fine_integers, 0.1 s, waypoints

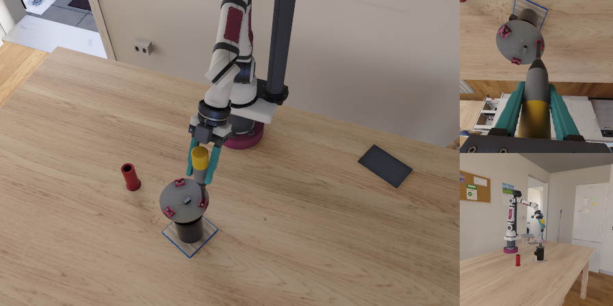R 404 43 335, 50 -6 -87, 11 99 -1, 37. Camera 844 283 1118, -54 -20 -82, -34 94 -1
40405,4260,33473,1449,26152,-507,3683

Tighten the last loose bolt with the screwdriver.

40426,4274,33353,1472,26171,-467,2724
